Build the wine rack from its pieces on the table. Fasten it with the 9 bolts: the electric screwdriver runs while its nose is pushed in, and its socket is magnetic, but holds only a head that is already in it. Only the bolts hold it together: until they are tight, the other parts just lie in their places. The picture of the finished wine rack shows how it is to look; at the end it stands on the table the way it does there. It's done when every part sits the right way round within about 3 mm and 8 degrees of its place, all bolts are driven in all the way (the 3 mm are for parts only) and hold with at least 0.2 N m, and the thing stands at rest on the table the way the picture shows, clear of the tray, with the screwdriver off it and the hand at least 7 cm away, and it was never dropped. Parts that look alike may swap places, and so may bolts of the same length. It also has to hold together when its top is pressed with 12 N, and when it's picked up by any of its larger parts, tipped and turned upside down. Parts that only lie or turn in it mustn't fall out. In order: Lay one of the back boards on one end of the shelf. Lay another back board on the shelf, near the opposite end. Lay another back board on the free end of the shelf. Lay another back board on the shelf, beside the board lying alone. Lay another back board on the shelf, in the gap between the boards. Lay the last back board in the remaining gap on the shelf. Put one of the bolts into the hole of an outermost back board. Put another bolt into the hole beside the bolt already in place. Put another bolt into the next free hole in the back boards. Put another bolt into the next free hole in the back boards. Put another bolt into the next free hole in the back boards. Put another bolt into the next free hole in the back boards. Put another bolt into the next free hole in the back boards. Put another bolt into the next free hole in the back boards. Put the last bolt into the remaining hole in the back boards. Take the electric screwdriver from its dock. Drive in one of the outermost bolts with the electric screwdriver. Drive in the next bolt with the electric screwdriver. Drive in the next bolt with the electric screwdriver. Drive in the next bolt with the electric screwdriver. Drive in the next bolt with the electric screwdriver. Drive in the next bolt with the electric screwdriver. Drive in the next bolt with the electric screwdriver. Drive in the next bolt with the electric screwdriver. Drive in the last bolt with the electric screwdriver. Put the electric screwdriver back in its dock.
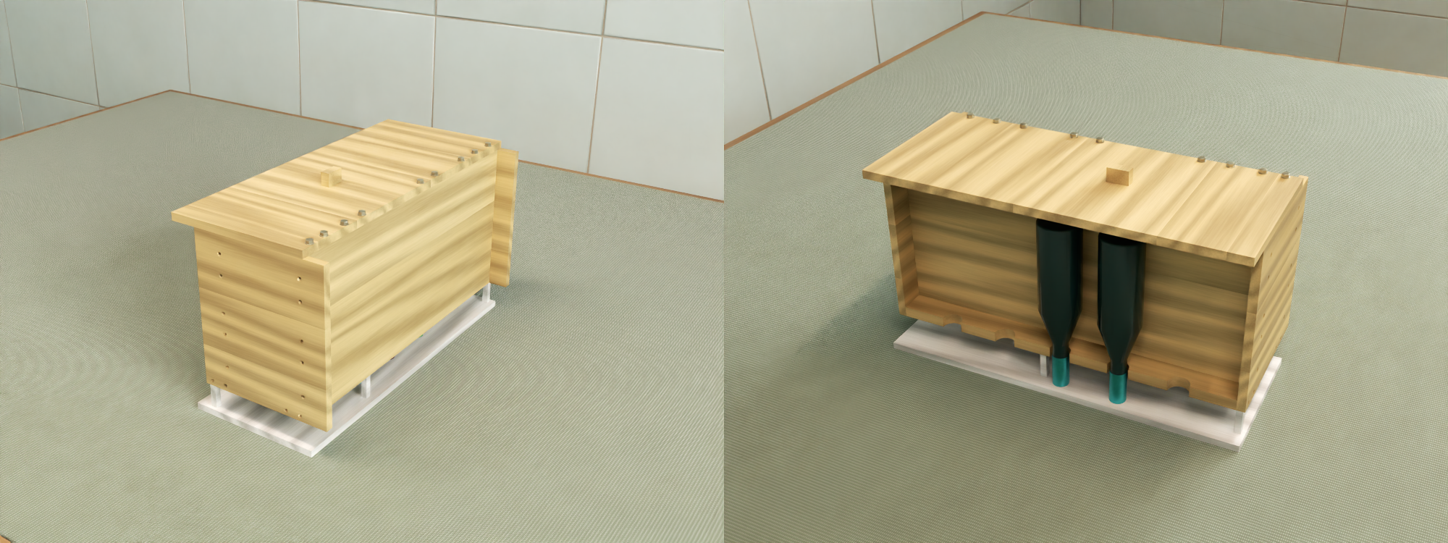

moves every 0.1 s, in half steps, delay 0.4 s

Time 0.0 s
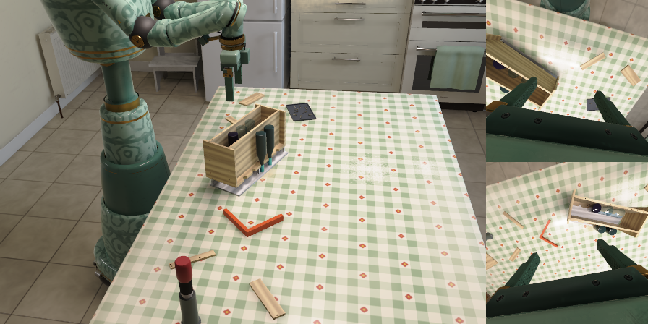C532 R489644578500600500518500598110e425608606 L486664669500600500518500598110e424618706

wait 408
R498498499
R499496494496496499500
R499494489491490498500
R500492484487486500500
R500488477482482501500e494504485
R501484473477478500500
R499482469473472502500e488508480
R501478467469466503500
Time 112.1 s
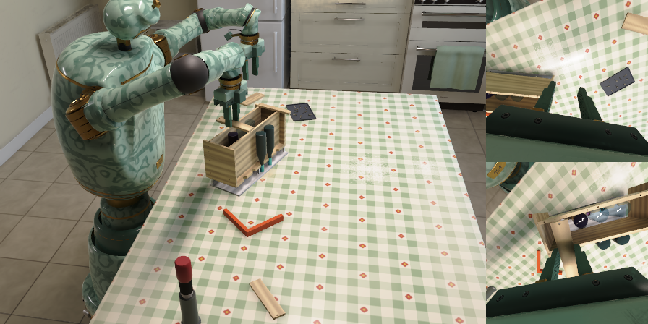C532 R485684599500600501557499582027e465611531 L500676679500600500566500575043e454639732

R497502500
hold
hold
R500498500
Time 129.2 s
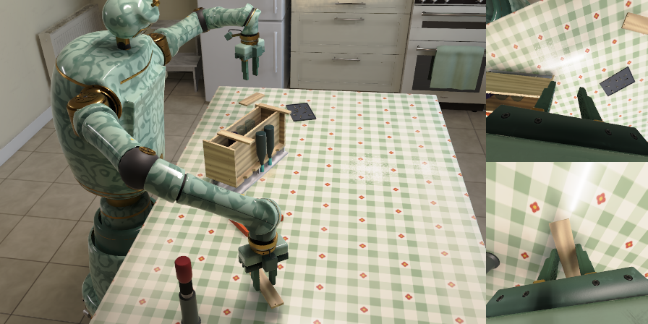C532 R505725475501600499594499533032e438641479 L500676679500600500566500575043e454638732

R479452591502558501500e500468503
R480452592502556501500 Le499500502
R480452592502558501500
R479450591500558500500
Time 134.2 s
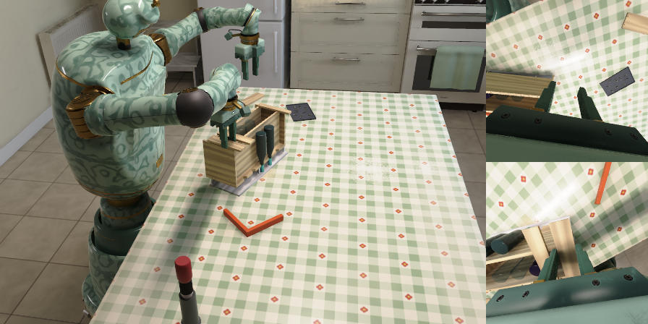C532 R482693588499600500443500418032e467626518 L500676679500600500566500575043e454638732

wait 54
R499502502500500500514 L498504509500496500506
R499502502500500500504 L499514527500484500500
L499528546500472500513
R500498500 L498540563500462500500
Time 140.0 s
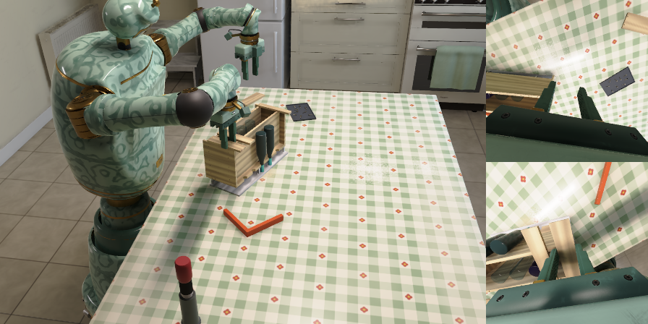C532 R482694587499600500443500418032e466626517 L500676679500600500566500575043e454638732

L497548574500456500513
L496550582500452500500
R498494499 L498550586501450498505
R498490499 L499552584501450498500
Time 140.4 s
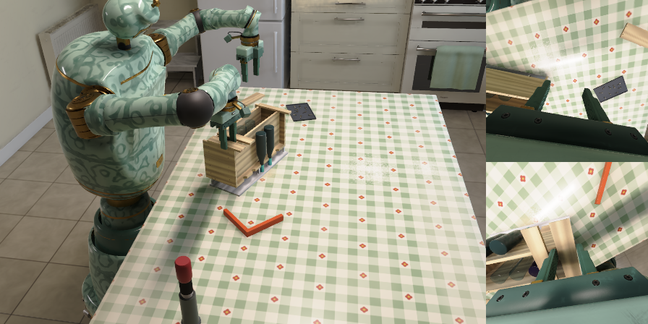C532 R482694588499600500443500418036e467627518 L501682688500600500551500586062e447640735

R498488499 L498552583501452498500e460512509
R500484500e498484503 L498550583500452500500
R500480500 L498550583500452500500
R499476502 L497548584501452498500e476506504
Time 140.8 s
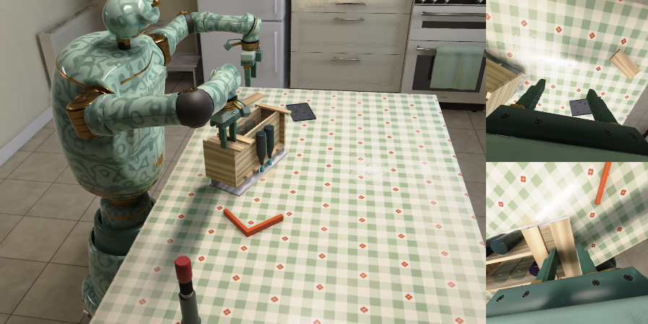C532 R482693587499600501443500418036e466626517 L501694706500600499516501599080e436642739

R497472495 L495550583501452498500
R498466486 L498550583501450498500
R497464465 L499548581501450498500
R492476433 L498548583501452498500
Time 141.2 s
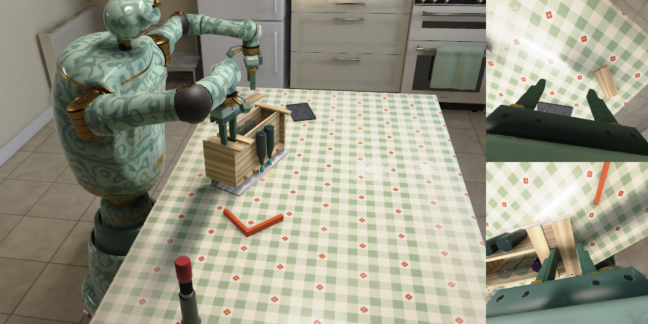C532 R482689588500600501443500418036e466623517 L500705724500600499479501598080e430644740

R488486409 L498546576501454498500
R487490400 L499542568501458498500
R486490399 L499536558502466501500
R483492399 L501526544500474500500
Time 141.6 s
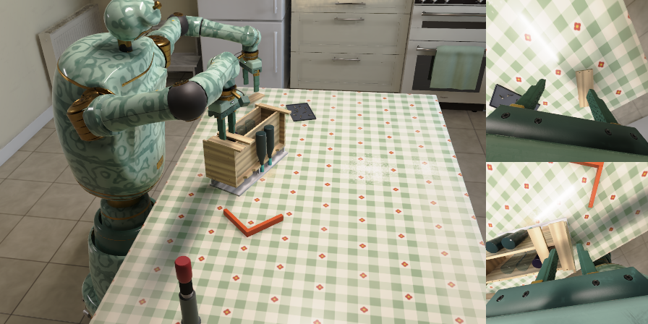C532 R481682580500600501443500418036e461619510 L500716743500600499445501584080e429644740

R484494398 L500516526501482498500
R483494399e424498434 L500506510
R483494399
R482494401
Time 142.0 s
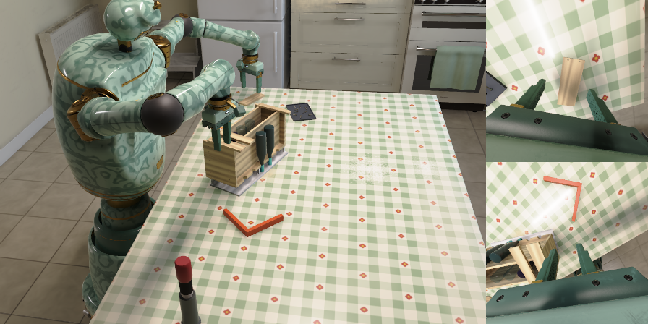C532 R478680558500600501443501418036e448619492 L500724756500600499425500566080e433645740

R481494403
R479494404
R478494403 L500498500
R475492400
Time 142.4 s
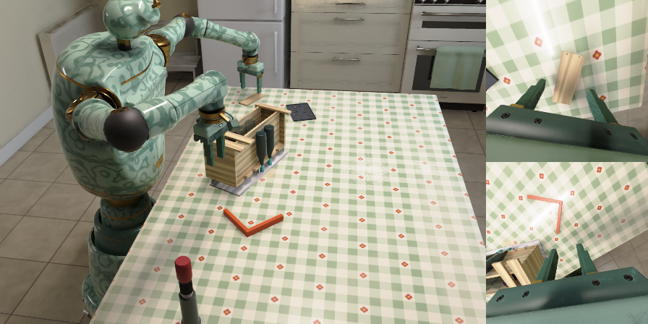C532 R474679537500600501443501418036e430621478 L500725757500600500423500563080e434645739

R475492403
R477494413
R481496428
R485498445
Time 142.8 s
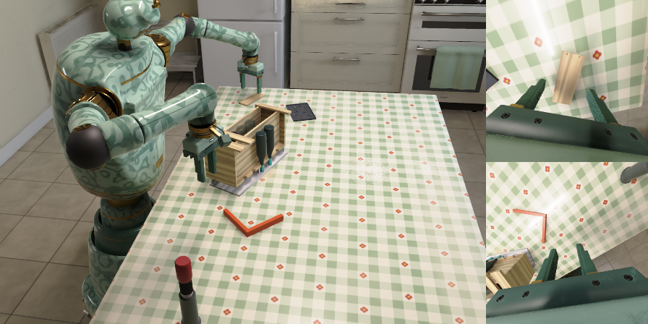C532 R469678516500600501443501418036e412626470 L500725757500600500423500564080e434645739

R490498464
R495498483
hold
hold
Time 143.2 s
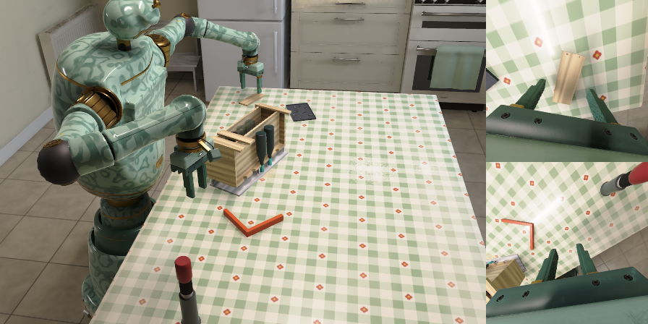C532 R465677500500600501443501418036e401631467 L500725757500600500423500564080e434645739

hold
hold
hold
hold
hold
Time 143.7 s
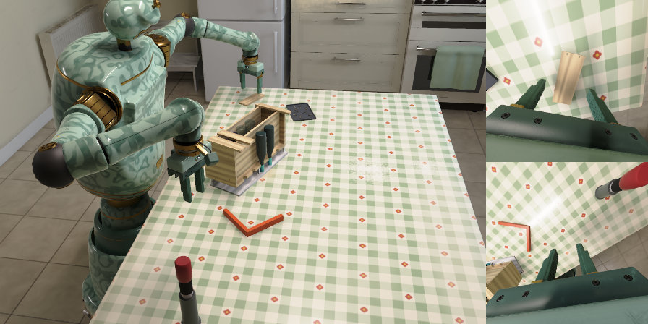C532 R464676498500600500443500418036e399632467 L500725757500600500423500564080e434645739

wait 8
L500500500500500500491
L498510499
L497526498500500500491
L497536498
L497538498
L497534498
L497526498
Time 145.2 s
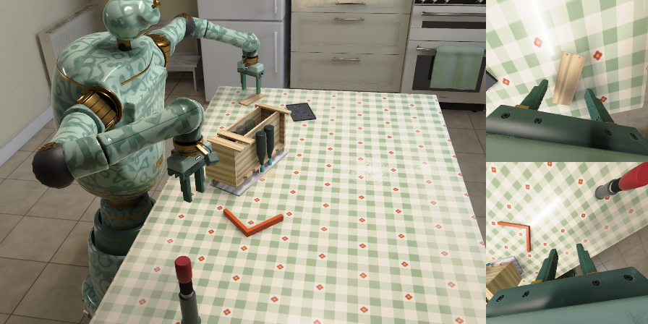C532 R464676498500600500443500418036e400632467 L500728757500600500423500564063e435645739

L498516499
L500506500
hold
L499498502500500500484
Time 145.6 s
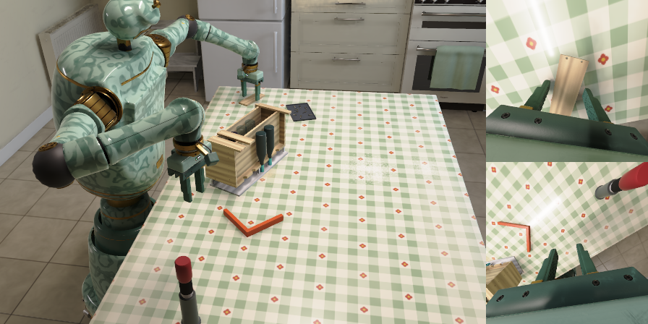C532 R464676498500600500443500418036e400632467 L499735756500600500423500564063e437646739

hold
hold
L500500500500500500497
hold
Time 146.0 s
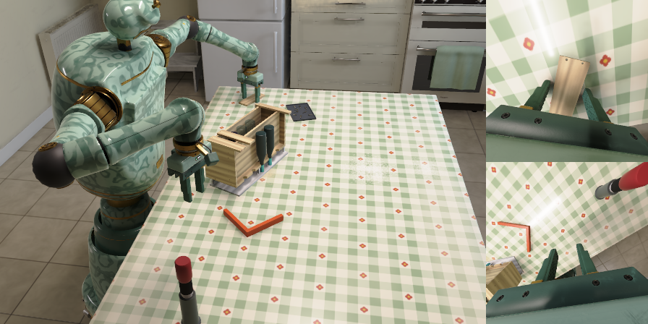C532 R464676498500600500443500418036e400632467 L499736757500600500423500564061e438647738

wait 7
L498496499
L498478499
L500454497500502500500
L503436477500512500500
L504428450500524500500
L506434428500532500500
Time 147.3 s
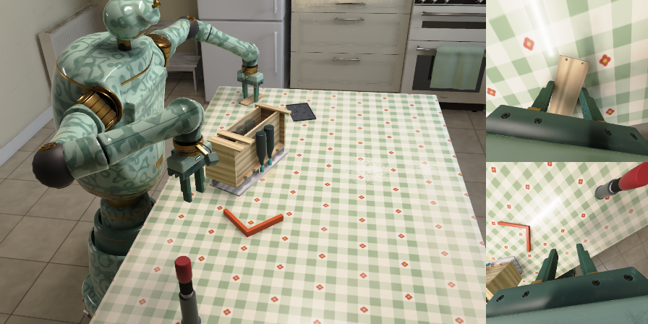C532 R464677498500600500443500418036e400632467 L499735756500600500423500564049e437646739

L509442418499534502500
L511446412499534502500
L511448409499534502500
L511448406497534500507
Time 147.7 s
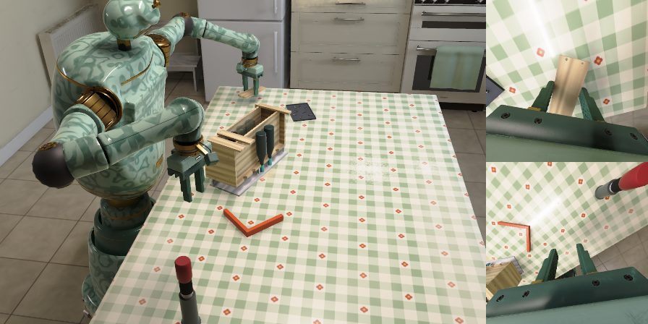C532 R464676498500600500443500418036e400632467 L500722749501600501431500573049e431643740

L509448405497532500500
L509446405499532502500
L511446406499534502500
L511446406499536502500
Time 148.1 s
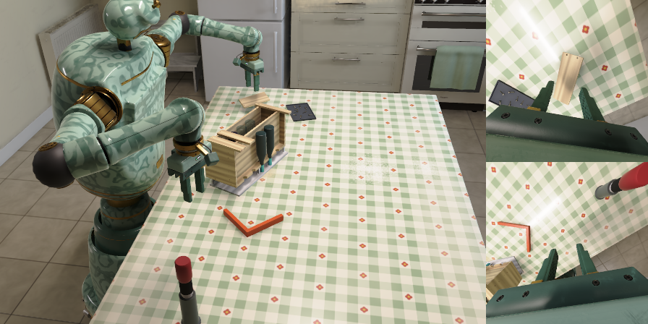C532 R464677498500600500443500418036e400632467 L502710730500600501452500587046e431643740

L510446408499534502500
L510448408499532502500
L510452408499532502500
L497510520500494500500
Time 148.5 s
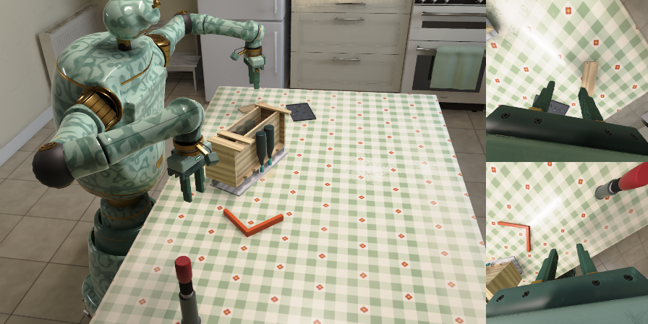C532 R464677498500600500443500418036e400632467 L504698710501600500474500597047e438643738

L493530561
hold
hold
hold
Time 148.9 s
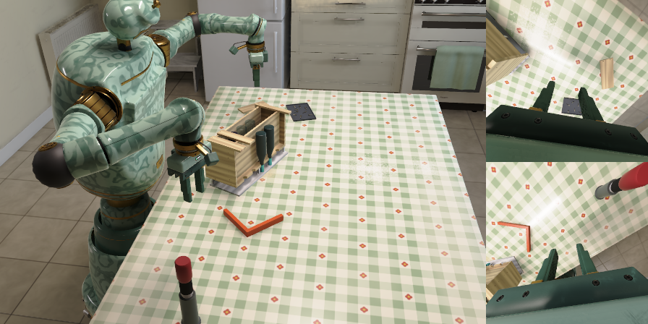C532 R464677498500600500443500418036e400632467 L506688692500600500496500600047e445643736

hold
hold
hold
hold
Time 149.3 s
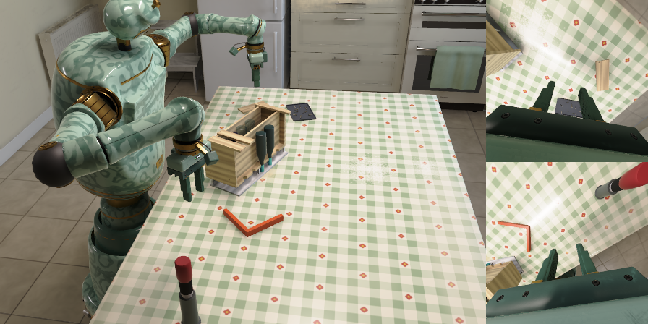C532 R464677498500600501443500418036e400632467 L505692700500600500487500599047e443643737

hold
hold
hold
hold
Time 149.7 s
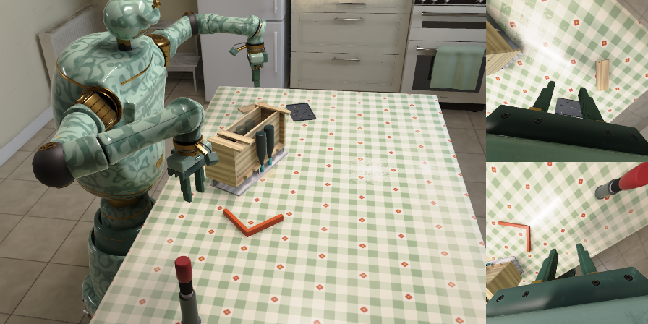C532 R464677498500600500443500418036e400632467 L505692700500600500487500599047e443643737

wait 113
L498506509500496500504
L497520523500492500500
L495538542500486500507
L493552561500480500500
L491558569501478498507
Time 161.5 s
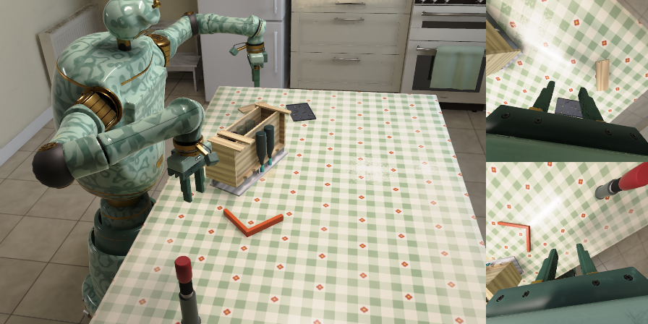C532 R464677498500600500443500418036e400632467 L505693701500600500486500599051e442643737

L491562572501478498500
L491562572500476500507
L489562571500476500500
L489560568501478498508
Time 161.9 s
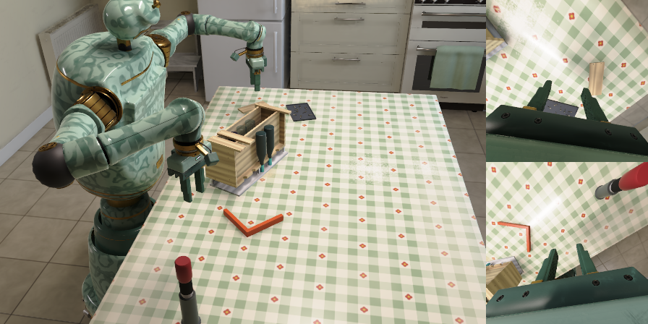C532 R464676498500600501443500418036e400632467 L504704713500600500473500596065e436643739

L491552562501480498500
L492542552501484498500
L494532539501488498500
L497520523501492498500
